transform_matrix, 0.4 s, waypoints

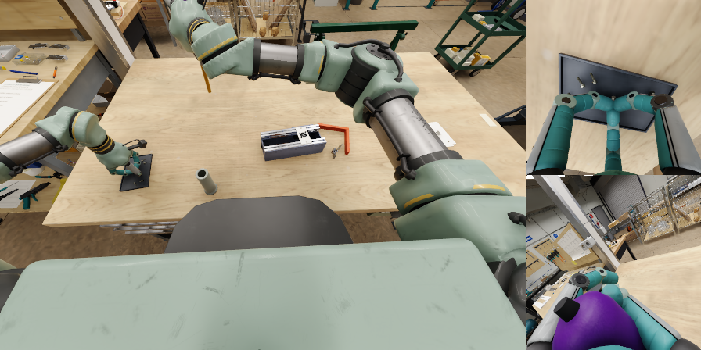R 651 179 395, 87 50 -3, 20 -40 -90, 10, tips 0 -1 137, -14 -8 56, 18 -12 84. L 447 456 4, 0 0 -100, -59 -81 0, 1, tips 0 8 130, 8 -4 130, -7 -4 130. Base. Camera 92 0 573, 49 -3 -87, -5 -100 0
right matrix: 0.459 0.198 0.866 0.651 -0.769 -0.399 0.499 0.179 0.444 -0.895 -0.031 0.395; gripper: 0.010; thumb: 0.000 -0.001 0.137; index: -0.014 -0.008 0.056; middle: 0.018 -0.012 0.084
left matrix: 0.807 -0.591 0.003 0.447 -0.591 -0.807 -0.002 0.456 0.004 0.000 -1.000 0.004; gripper: 0.001; thumb: 0.000 0.008 0.130; index: 0.008 -0.004 0.130; middle: -0.007 -0.004 0.130
base: 0.000 0.000 0.000

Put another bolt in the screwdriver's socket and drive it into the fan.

right matrix: 0.462 0.193 0.866 0.651 -0.768 -0.402 0.499 0.179 0.444 -0.895 -0.038 0.396; gripper: 0.000; thumb: 0.000 0.002 0.136; index: 0.014 0.012 0.019; middle: -0.021 0.000 0.022
left matrix: 0.799 -0.597 0.070 0.457 -0.582 -0.797 -0.160 0.422 0.152 0.087 -0.985 0.056; gripper: 0.000; thumb: 0.000 0.007 0.129; index: 0.005 -0.003 0.129; middle: -0.006 -0.003 0.130
